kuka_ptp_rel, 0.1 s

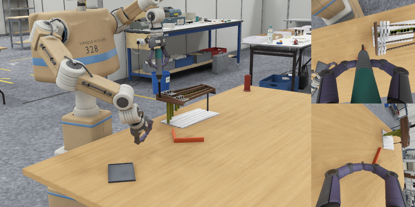R joints 62 34 -85 60 -55 35 41, 409 -157 71, -11 77 -62, 33 62 71, 0, tips 0 -8 129, 0 5 130. L joints 125 9 -106 106 -70 26 73, 352 97 301, 5 -1 -100, 43 90 1, 24, tips 0 22 130, 0 -19 131. Torso joints 533. Base. Camera 1116 -1538 640, -42 87 -27, 90 43 -3

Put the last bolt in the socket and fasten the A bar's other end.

R: PTP_REL {A1 -2.22, A2 -0.16, A3 2.65, A4 0.96, A5 0.73, A6 -0.30, A7 3.15}
L: GRIP(9.1)
